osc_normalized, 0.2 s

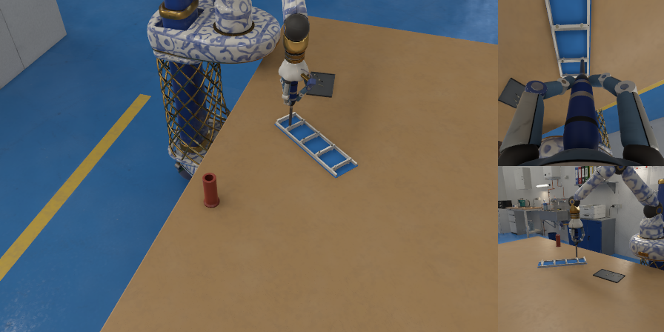R 388 -347 138, -1 3 -100, -93 -37 0, 20, tips 0 -18 145, 19 11 145, -12 8 145. Base. Camera 670 -1550 1056, -24 67 -71, 94 33 -1

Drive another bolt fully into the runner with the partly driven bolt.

[-0.011, -0.002, 0.001, 0.000, 0.000, 0.000, 0.75, 0.000, 0.000, 0.000, 0.000, 0.000, 0.000, 0.000, 0.000, 0.000, 0.000, 0.000, 0.000]
